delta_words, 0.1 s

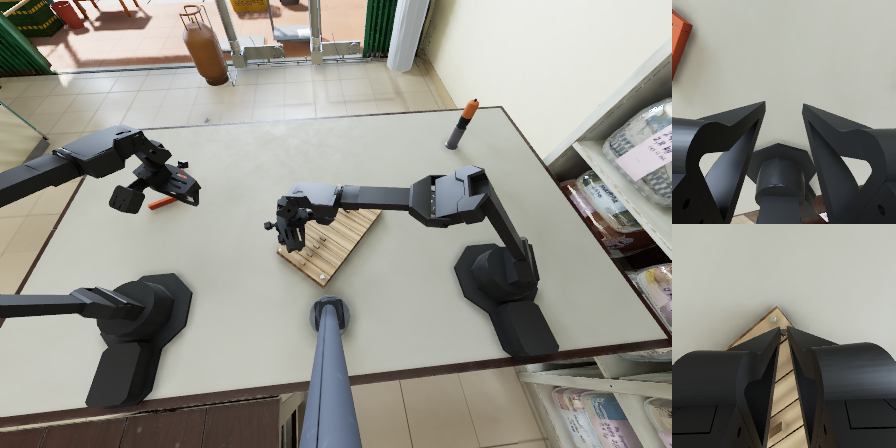R -148 608 292, -31 95 -10, -30 0 95, 6. L -385 503 359, 0 100 1, 92 1 -40, 34. Head -6 60. Camera 652, 0 87 50, 100 0 0

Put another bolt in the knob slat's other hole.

R down 2 tipaway 0 close 4 L tipaway 0 close 1
